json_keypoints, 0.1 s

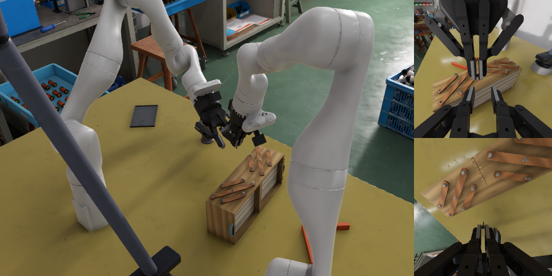R 406 77 214, 11 31 -94, -94 34 0, 6. L 414 128 187, -30 -84 -44, -94 34 -2, 30. Camera -348 -544 945, 57 56 -60, 68 -73 -4
{"right": {"points": [391.9, 40.0, 327.3, 417.7, 72.6, 214.0, 393.5, 81.3, 213.9]}, "left": {"points": [450.1, 229.4, 239.9, 390.4, 136.6, 186.4, 437.4, 119.4, 187.4]}}

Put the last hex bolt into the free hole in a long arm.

{"right": {"points": [423.6, 23.0, 324.3, 449.3, 55.6, 211.0, 424.9, 64.4, 211.0]}, "left": {"points": [454.5, 243.2, 255.7, 395.0, 153.2, 197.6, 440.7, 133.5, 202.8]}}
